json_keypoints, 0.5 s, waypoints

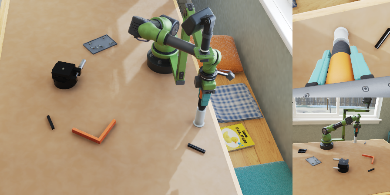R -83 410 148, 0 0 -100, 0 100 0, 36. Camera 364 1585 1354, -13 -70 -70, -99 14 4
{"arm": {"points": [-82.3, 409.9, 267.8, -82.8, 382.1, 147.8, -82.8, 437.9, 147.9]}}

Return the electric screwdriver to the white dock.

{"arm": {"points": [-82.2, 409.9, 266.8, -82.7, 370.1, 146.8, -82.8, 449.9, 146.9]}}
